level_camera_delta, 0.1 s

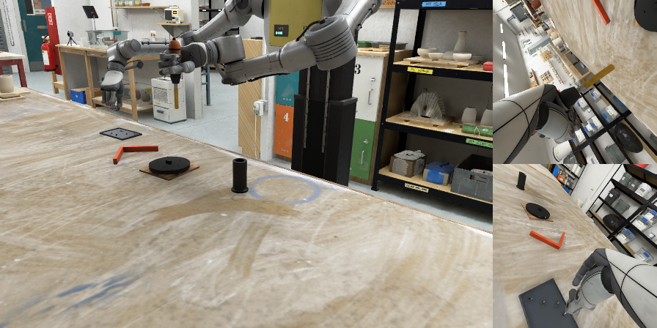R -500 350 1529, 0 100 -1, -12 -1 -99, 0, tips 18 39 122, 19 63 123, 7 47 80, -11 43 71. L -213 139 1060, -33 10 -94, 94 -8 -34, 0, tips 22 -64 115, 22 -41 73, 6 -40 73, -10 -36 68. Base. Camera 457, 0 35 94, 100 -1 0

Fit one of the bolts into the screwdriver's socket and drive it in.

R492511512500482500500t500500500i500500500m500500500r500500500 L476487516500501499500t502493495i501492485m500491491r500491490 B500500500
